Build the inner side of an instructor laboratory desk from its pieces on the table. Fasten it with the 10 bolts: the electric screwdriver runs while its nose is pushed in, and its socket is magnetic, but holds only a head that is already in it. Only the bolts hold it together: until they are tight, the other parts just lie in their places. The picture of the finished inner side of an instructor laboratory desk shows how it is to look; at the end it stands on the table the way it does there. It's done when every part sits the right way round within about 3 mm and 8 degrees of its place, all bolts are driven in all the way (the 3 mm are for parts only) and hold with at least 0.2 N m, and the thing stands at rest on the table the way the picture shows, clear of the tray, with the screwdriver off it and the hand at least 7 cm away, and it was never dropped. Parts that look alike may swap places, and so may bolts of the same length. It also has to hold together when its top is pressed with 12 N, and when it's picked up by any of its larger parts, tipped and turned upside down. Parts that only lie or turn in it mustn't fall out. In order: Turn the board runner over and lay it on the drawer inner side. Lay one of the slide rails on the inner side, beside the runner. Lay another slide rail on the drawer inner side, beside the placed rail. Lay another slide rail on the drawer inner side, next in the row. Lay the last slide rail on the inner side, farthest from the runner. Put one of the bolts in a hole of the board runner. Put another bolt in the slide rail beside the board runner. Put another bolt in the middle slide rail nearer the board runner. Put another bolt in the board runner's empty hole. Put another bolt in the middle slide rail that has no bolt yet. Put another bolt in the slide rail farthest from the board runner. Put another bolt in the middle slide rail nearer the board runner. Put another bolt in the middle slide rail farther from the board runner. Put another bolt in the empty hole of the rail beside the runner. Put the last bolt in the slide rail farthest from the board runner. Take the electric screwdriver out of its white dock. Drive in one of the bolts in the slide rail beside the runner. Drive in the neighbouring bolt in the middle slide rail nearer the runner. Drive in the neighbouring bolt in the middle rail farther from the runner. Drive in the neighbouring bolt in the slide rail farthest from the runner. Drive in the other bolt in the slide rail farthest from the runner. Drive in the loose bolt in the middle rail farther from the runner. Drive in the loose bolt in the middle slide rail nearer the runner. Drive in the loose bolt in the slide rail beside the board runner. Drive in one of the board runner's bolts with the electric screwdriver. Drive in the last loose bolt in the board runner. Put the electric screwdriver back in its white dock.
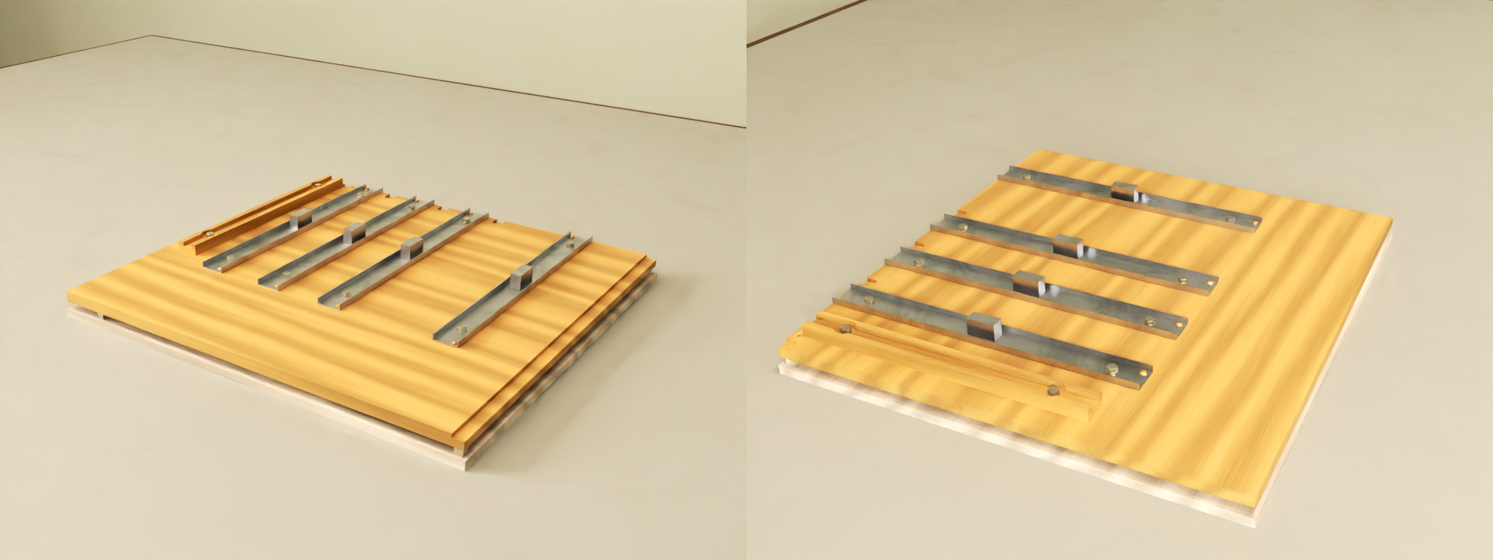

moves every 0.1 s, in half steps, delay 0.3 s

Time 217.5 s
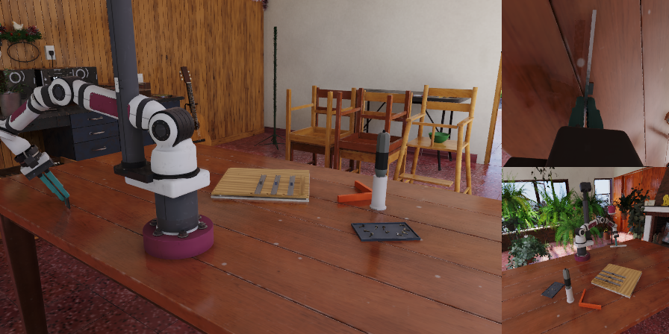C517 R356617541546585524576448539004

hold
hold
hold
hold
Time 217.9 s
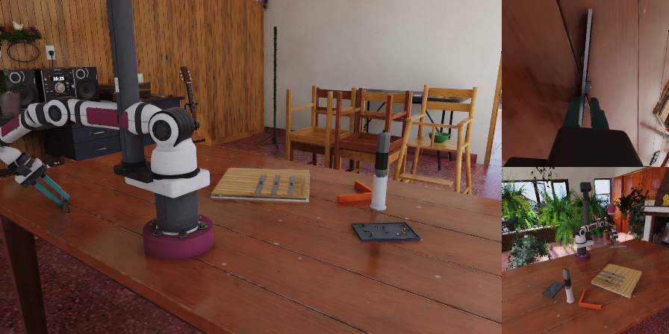C517 R356619540553580528571440536014

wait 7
R498500498
R496500497
R491498495
R489494493
R491484495
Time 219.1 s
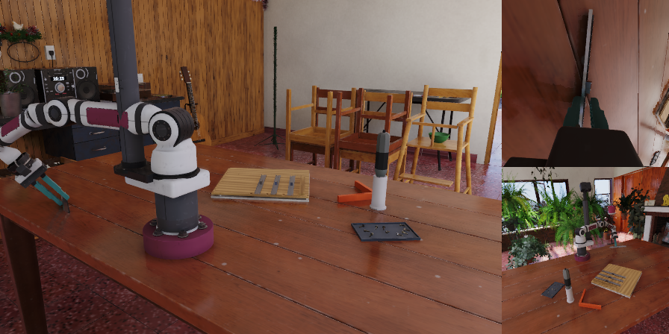C517 R356619540553580528571440537014

R496474497498500500500
R498466500495500509500
R500466502492500517520
R502478504485500528500
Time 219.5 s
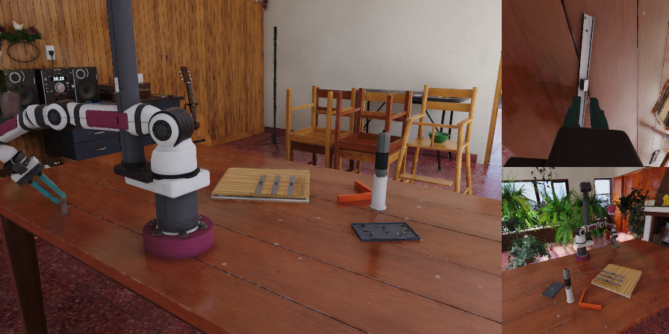C517 R354617539553580528571440537014

R503488506480500537500
R502492504477500541500
R501492504477500543500
R499492506479500539500
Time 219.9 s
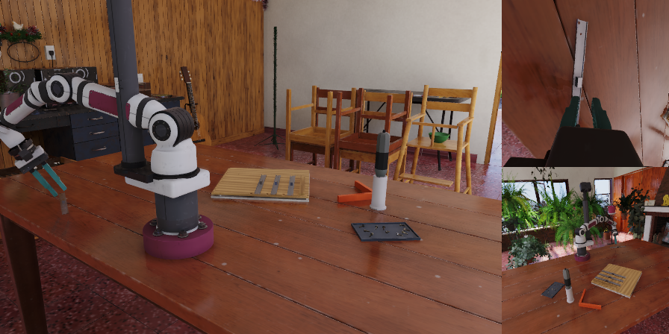C517 R354611539540589521579455542026

R499494506480500535500
R501496504485500526500
R500496502490500517500
R500498502495500509500
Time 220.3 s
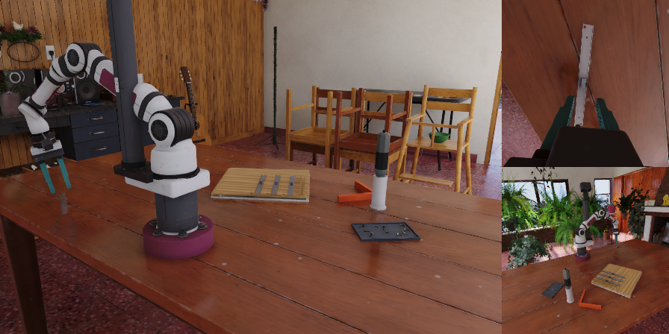C517 R354610540512599506588487546034

hold
hold
hold
hold
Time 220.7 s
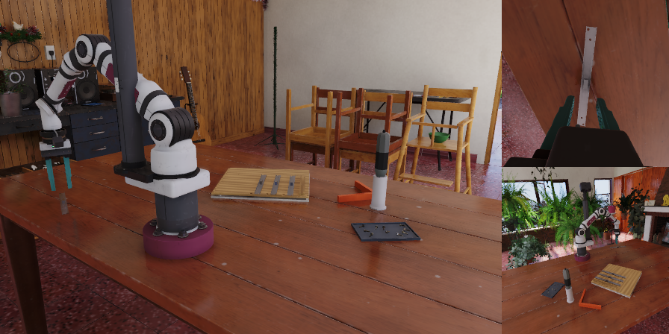C517 R355609541500600500588500547034

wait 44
R498508502
R495522509
R492534513500502500500
R492542515
R492538513
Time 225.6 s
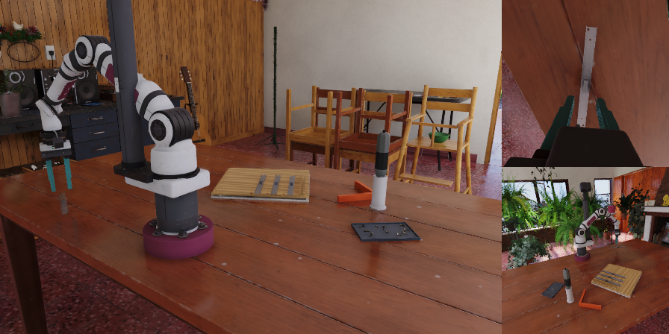C517 R354610541501600500588499547034

R493528509500500502500
R495520505
R498518502
R498514500
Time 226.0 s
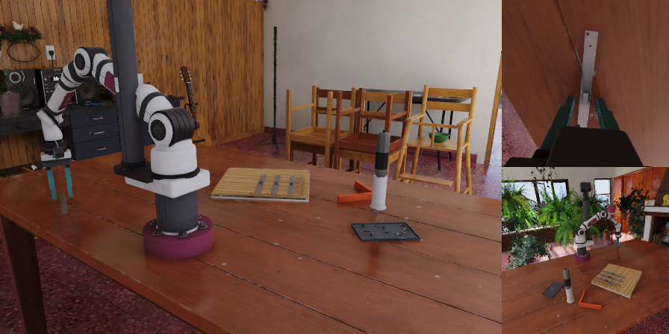C517 R353619544501600500589499546034

hold
hold
R500500500500500500480
hold
